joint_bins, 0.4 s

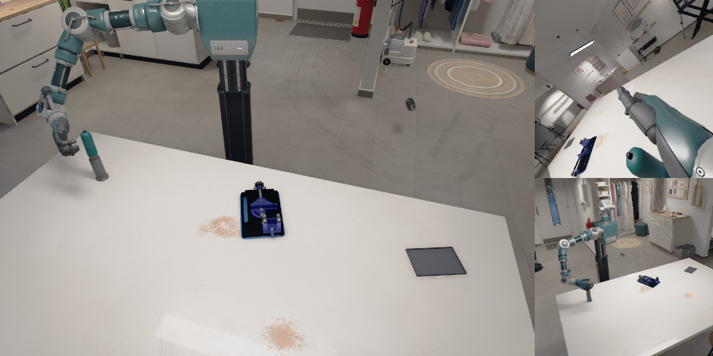R joints 56 87 -109 70 32 69 127, 406 -454 217, 18 97 -17, 98 -19 -4, 0, tips 64 95 80, 23 80 105, 5 84 111, -13 78 105, -32 69 91. Torso joints 765. Base. Camera 1344 182 886, -75 -2 -66, -2 100 0

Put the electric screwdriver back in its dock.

135 111 136 77 116 151 160 0 128 128 128 128 128 128 128 128 128 128 128 128 128 128 128 128 128 128 128
